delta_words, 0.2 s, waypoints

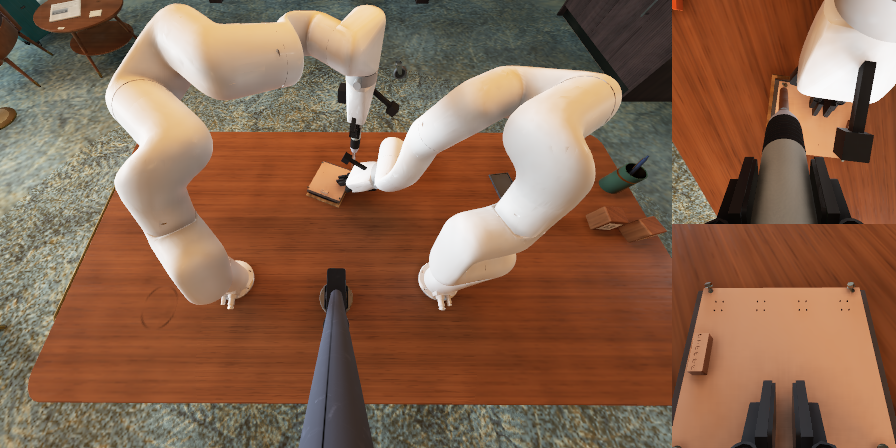R 30 729 512, -71 64 31, 40 0 91, 10. L 61 529 566, 0 100 0, -27 0 -96, 31. Camera 786, 0 91 42, 100 0 0

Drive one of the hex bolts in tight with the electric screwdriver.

R right 1 down 4 near 2 tipaway 0 L left 24 away 1 tipaway 1 tipright 1 close 31
